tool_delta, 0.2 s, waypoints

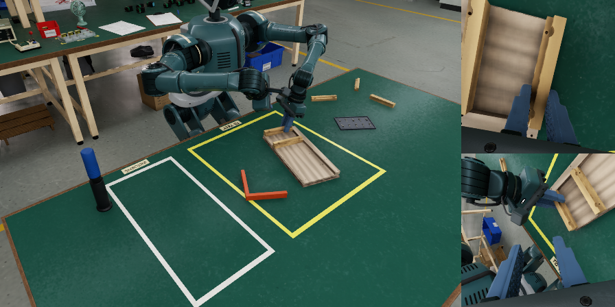R 122 547 1030, 34 64 69, 2 73 -68, 36. L 209 739 1159, -25 97 -8, -36 -2 93, 18. Base. Camera 1535, -1 60 80, 100 1 0

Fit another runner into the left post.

R500500500500500500500 L499500501500500500482
